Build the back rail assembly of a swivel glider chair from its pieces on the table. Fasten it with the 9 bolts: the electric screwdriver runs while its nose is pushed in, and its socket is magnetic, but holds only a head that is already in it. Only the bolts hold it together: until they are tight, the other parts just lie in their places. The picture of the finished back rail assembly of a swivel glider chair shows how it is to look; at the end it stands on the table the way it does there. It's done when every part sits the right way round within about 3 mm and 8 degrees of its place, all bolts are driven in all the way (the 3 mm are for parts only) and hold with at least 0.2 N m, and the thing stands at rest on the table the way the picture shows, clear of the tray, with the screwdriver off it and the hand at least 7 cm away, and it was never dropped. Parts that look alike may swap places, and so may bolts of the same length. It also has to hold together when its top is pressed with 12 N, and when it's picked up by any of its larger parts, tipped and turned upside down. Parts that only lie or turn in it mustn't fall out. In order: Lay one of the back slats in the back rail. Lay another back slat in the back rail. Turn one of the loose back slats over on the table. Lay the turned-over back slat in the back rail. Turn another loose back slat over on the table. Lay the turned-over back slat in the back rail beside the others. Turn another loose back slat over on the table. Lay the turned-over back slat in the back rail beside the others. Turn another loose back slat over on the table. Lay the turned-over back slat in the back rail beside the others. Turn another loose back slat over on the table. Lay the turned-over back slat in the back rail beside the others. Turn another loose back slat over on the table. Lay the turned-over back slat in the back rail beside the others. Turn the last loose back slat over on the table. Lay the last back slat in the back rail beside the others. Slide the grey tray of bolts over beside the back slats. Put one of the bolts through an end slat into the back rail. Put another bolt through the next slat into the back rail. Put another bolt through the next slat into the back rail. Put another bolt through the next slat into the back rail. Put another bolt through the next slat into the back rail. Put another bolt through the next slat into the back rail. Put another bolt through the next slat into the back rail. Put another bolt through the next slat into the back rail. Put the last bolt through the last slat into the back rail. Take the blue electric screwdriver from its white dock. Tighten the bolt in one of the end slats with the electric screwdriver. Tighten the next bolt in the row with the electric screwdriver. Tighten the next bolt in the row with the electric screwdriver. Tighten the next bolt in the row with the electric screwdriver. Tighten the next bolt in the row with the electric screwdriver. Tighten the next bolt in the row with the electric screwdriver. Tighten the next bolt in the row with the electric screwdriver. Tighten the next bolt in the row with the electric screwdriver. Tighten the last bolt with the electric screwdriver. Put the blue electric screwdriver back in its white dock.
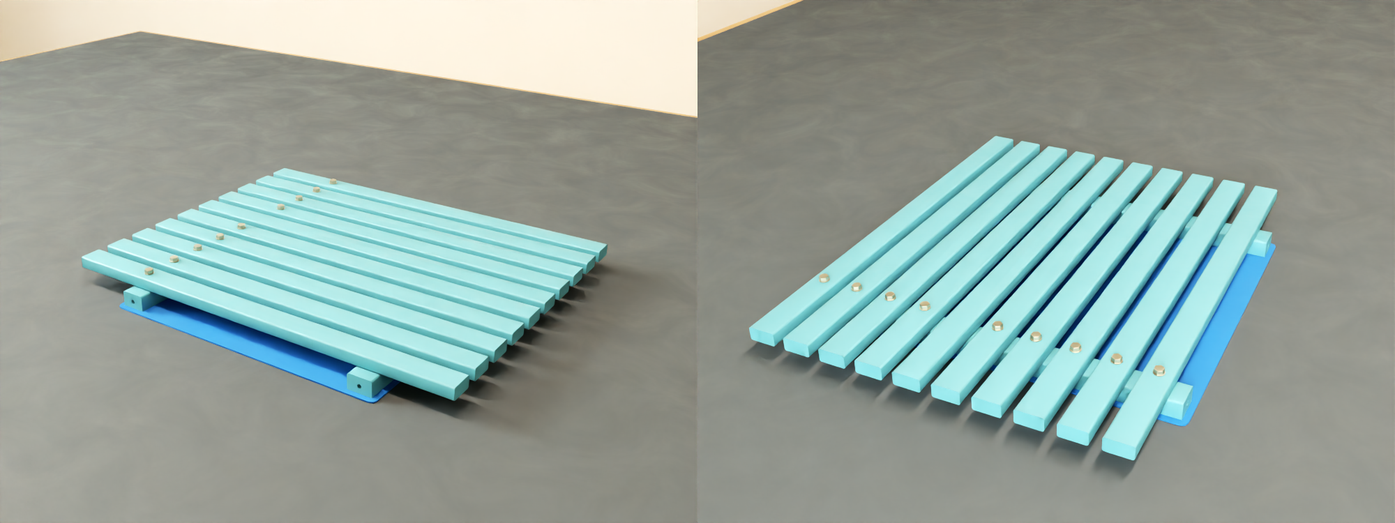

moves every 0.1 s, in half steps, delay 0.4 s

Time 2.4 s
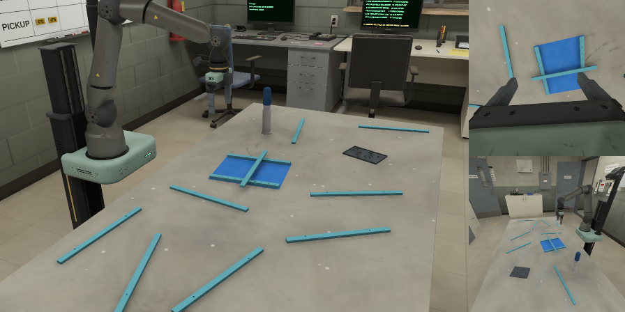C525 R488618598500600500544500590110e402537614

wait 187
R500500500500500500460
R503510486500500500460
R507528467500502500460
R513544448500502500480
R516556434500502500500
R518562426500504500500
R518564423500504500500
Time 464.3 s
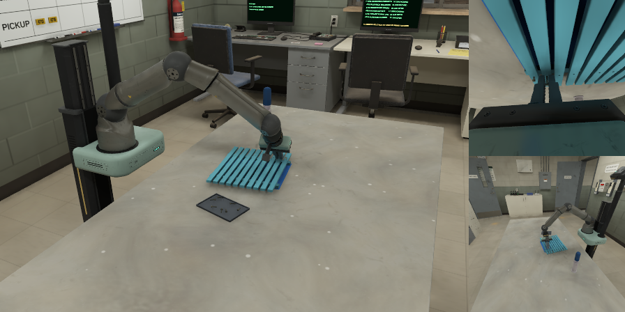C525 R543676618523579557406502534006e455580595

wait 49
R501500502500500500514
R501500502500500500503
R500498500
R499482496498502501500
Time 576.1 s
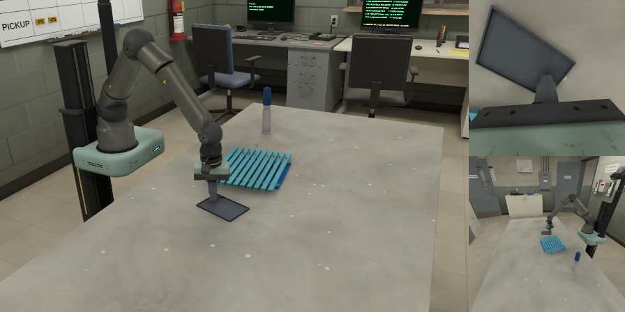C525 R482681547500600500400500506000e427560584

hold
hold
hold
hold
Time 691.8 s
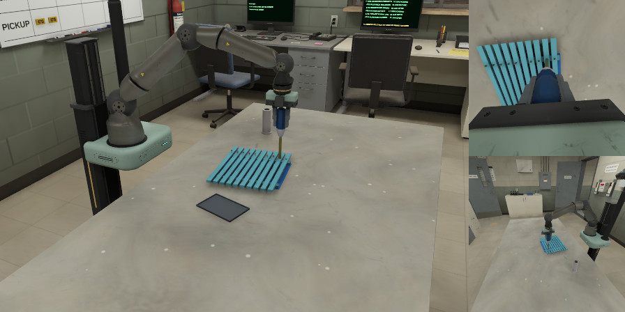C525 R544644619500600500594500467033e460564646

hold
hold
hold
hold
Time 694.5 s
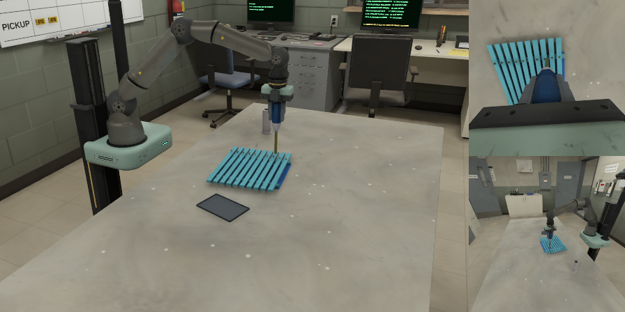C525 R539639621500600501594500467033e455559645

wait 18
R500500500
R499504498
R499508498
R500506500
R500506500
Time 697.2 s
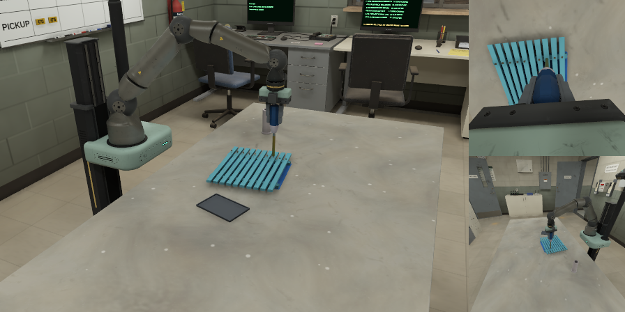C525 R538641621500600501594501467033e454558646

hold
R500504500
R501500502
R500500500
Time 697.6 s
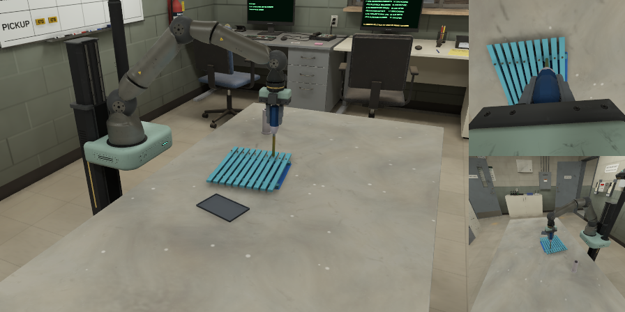C525 R538642621500600501594501467033e455558645

hold
hold
hold
hold
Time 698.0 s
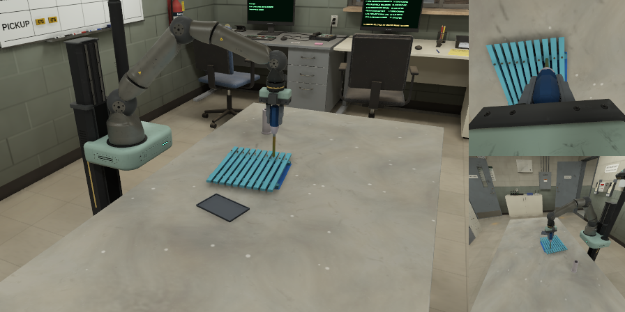C525 R538642621500600501594500467033e455558646

hold
hold
hold
hold
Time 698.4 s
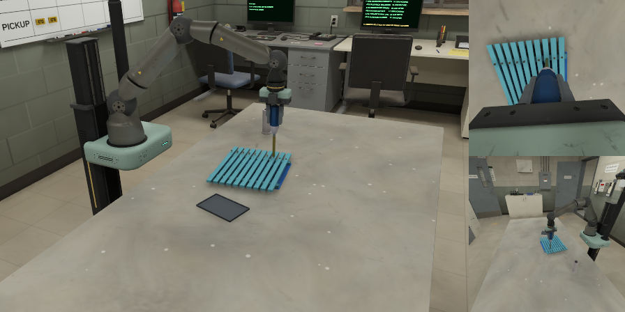C525 R538642621500600501594500467033e455558645

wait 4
R500506500
R500508500
R500510500
hold
R500508500
R500510500
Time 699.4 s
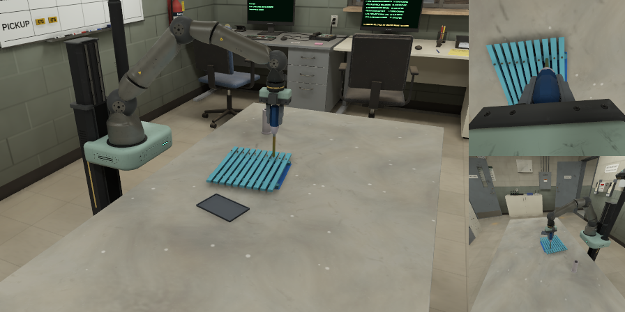C525 R538642621500600501594500467033e455558645

hold
hold
hold
R500510500
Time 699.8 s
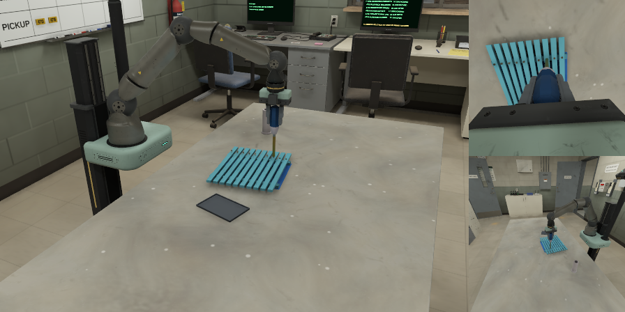C525 R538642621500600501594500467033e455558645

hold
hold
hold
R500510500
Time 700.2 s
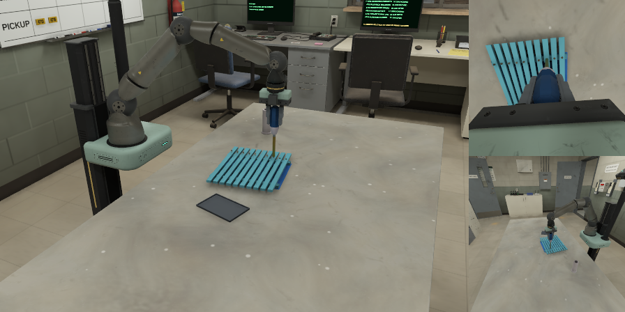C525 R538643621500600501594500467033e455559645

hold
R500510500
R500512500
hold
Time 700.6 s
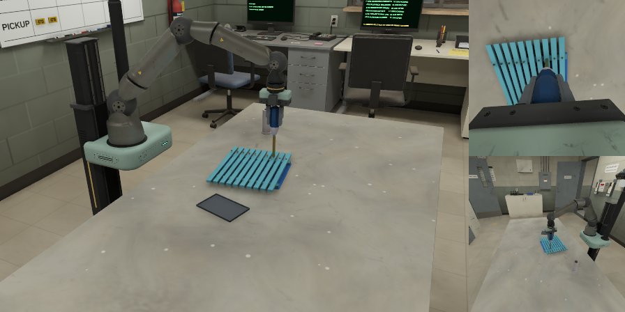C525 R538643621500600501594500467033e455559645

hold
hold
hold
hold
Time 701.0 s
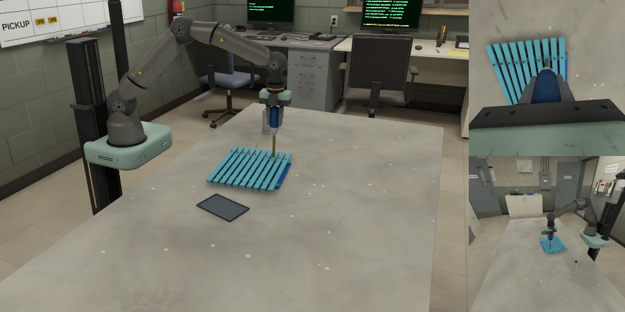C525 R538643621500600501594500467033e455559645

R500512500
hold
hold
hold
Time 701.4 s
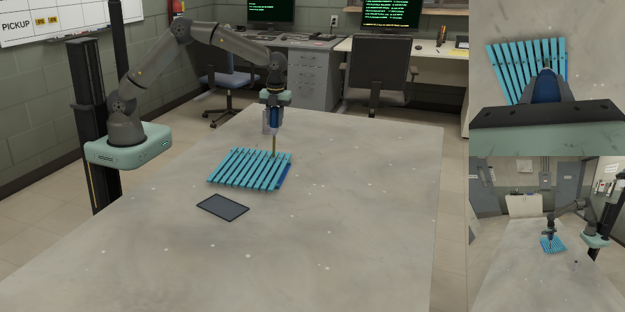C525 R538643621500600501594500467033e455559645

R500512500
hold
hold
hold
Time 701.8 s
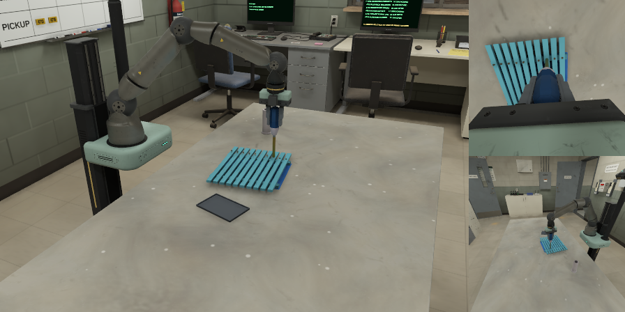C525 R538643621500600501594500467033e455559645

R500512500
hold
hold
R500512500
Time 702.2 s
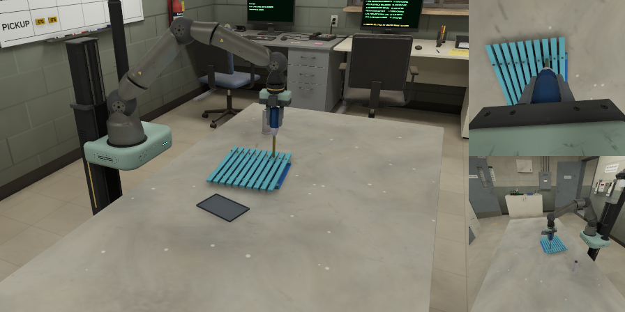C525 R538643621500600501594500467033e455559645

hold
R500512500
hold
hold
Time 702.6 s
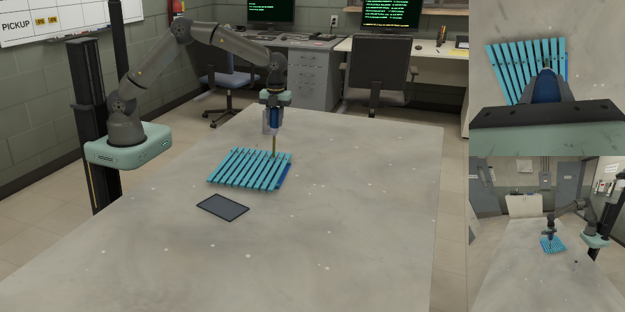C525 R538644621500600501594500467033e455559645

R500512500
hold
R500512500
hold
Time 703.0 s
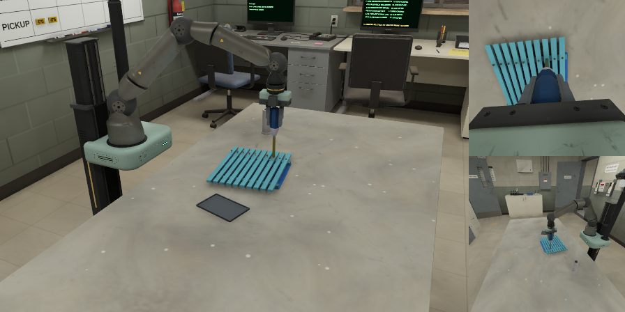C525 R538644621500600501594500467033e455559645

R500512500
hold
hold
hold
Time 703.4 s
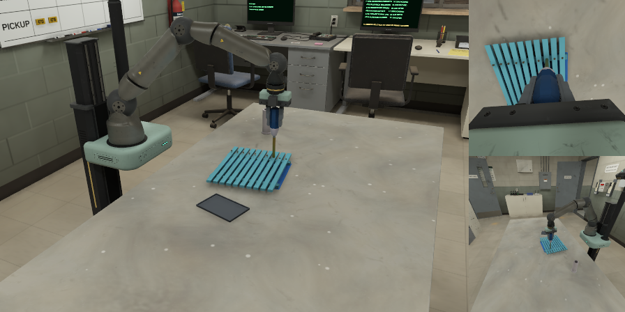C525 R538644621500600501594500467033e455559645

hold
hold
hold
R500512500
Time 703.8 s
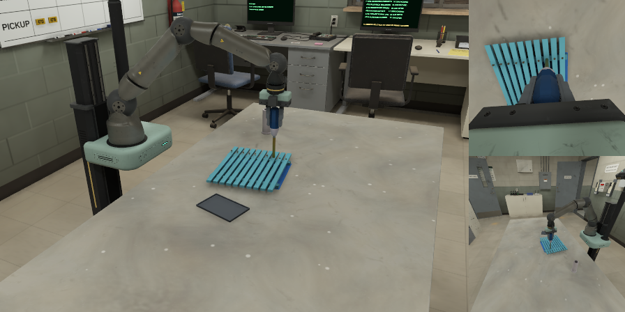C525 R538644621500600501594500467033e455559645

hold
hold
hold
hold
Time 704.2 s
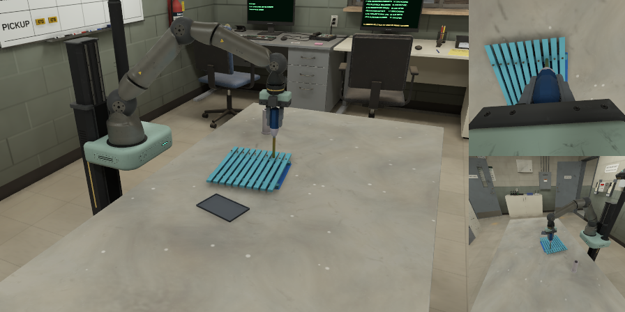C525 R538644621500600501594500467033e455559645

hold
hold
hold
hold
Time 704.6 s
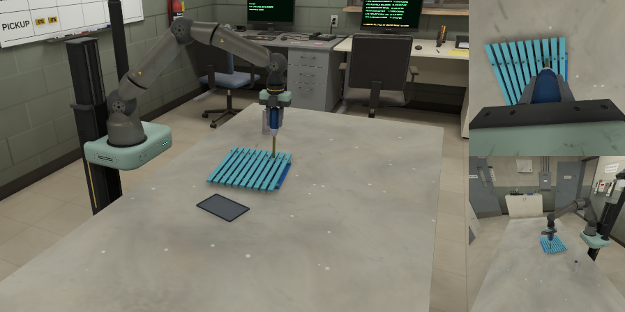C525 R538644621500600501594500467033e455559645

hold
hold
hold
hold
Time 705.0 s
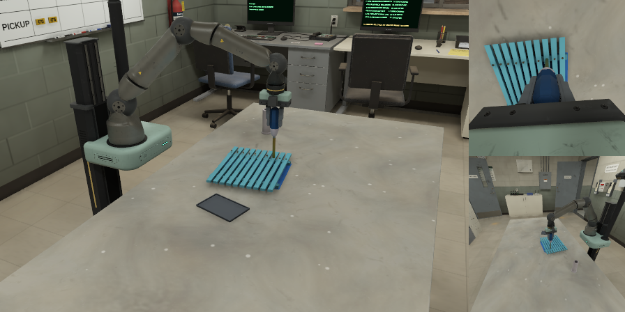C525 R538644621500600501594500467033e455559645

hold
hold
hold
R500508500
